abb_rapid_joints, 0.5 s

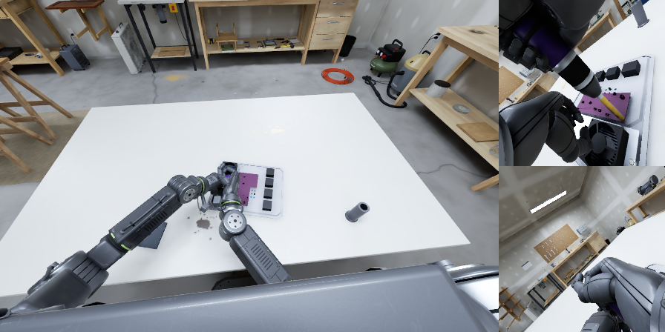R joints -9 -8 -37 100 94 34 -23, 480 61 960, 77 63 -10, 64 -77 5, 0, tips 30 55 86, 17 32 57, 5 30 59, -7 24 57, -17 23 57. L joints 21 33 -48 99 43 -42 -8, 474 62 823, 11 -13 -98, -63 76 -17, 3, tips 15 -29 90, 15 -51 92, 6 -36 62, -8 -34 55, -18 -33 50. Torso joints 793. Base. Head -6 54. Camera 124 -7 1453, 58 -6 -81, -10 -99 0
T_ROB_R: MoveAbsJ [-9.0,-8.1,-37.5,99.8,93.7,34.1,-23.0], vmax, fine, tool0;
T_ROB_R: g_MoveTo 0.0;
T_ROB_R: Set_thumb [29.7,54.5,85.9];
T_ROB_R: Set_index [16.8,31.8,57.3];
T_ROB_R: Set_middle [4.6,29.6,59.3];
T_ROB_R: Set_ring [-7.2,24.0,57.4];
T_ROB_R: Set_little [-17.2,23.3,56.8];
T_ROB_L: MoveAbsJ [20.9,33.0,-48.5,99.3,42.6,-42.3,-7.8], vmax, fine, tool0;
T_ROB_L: g_MoveTo 2.6;
T_ROB_L: Set_thumb [14.8,-28.5,90.0];
T_ROB_L: Set_index [15.4,-51.0,92.1];
T_ROB_L: Set_middle [5.5,-36.4,62.4];
T_ROB_L: Set_ring [-8.4,-33.8,55.4];
T_ROB_L: Set_little [-17.5,-33.0,49.6];
Set_torso [792.8];
Set_base [0.0,0.0,0.0];
Set_head [-5.9,54.0];

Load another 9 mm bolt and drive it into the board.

T_ROB_R: MoveAbsJ [-9.0,-7.9,-37.6,99.3,92.8,34.3,-21.4], vmax, fine, tool0;
T_ROB_R: Set_thumb [28.2,56.6,84.7];
T_ROB_R: Set_index [15.8,36.9,45.3];
T_ROB_R: Set_middle [4.6,37.6,43.3];
T_ROB_R: Set_ring [-8.6,34.9,43.4];
T_ROB_R: Set_little [-19.2,34.3,38.8];
T_ROB_L: MoveAbsJ [20.9,33.1,-48.5,99.2,42.7,-42.3,-7.8], vmax, fine, tool0;
T_ROB_L: g_MoveTo 2.2;
T_ROB_L: Set_thumb [14.9,-29.1,90.0];
T_ROB_L: Set_index [15.4,-50.9,92.1];
T_ROB_L: Set_middle [5.5,-36.5,62.5];
T_ROB_L: Set_ring [-8.4,-33.7,55.4];
T_ROB_L: Set_little [-17.8,-33.0,49.5];
Set_base [0.0,-0.1,0.0];
